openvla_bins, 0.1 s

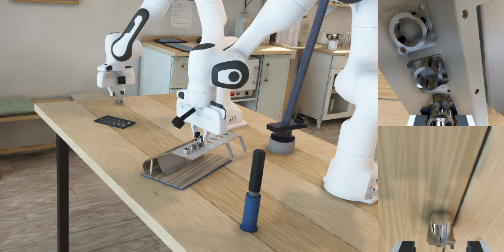R -350 -163 2140, 3 98 20, 72 -16 67, 46. L 37 30 1376, -2 93 37, -65 -29 70, 24. Camera 595, 8 -95 -31

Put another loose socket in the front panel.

128 128 128 128 128 128 148 129 128 128 125 127 131 0
